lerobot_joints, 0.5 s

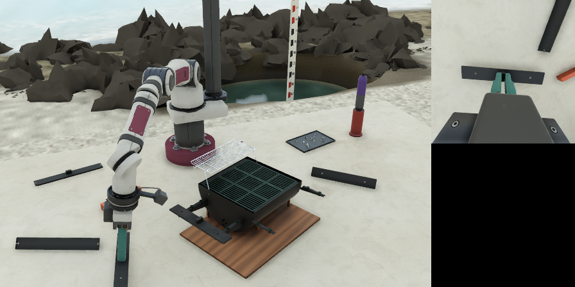R joints 27 69 42 -31 79 54, 501 -287 57, -1 -14 -99, -99 16 -1, 7. Camera 1349 -300 773, -85 24 -47, 29 96 -3
{"j1.pos": 26.6, "j2.pos": 69.1, "j3.pos": 41.6, "j4.pos": -30.9, "j5.pos": 78.6, "j6.pos": 53.7, "grip.pos": 8}

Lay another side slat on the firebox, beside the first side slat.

{"j1.pos": 19.2, "j2.pos": 49.1, "j3.pos": 68.9, "j4.pos": -27.7, "j5.pos": 69.1, "j6.pos": 51.3, "grip.pos": 0}
